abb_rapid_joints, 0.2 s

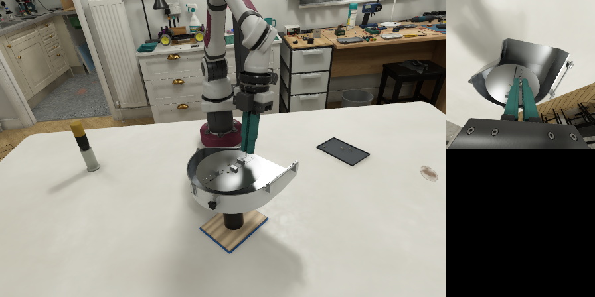R joints -16 22 93 -32 70 44, 425 79 231, 15 -15 -98, 66 75 -1, 6. Camera 993 50 613, -83 -4 -56, 1 100 -9
MoveAbsJ [-16.5,21.6,93.2,-31.7,70.5,44.0], vmax, fine, tool0;
g_MoveTo 5.9;

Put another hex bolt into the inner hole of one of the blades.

MoveAbsJ [-16.4,21.8,93.5,-31.8,70.0,44.7], vmax, fine, tool0;
g_MoveTo 0.0;
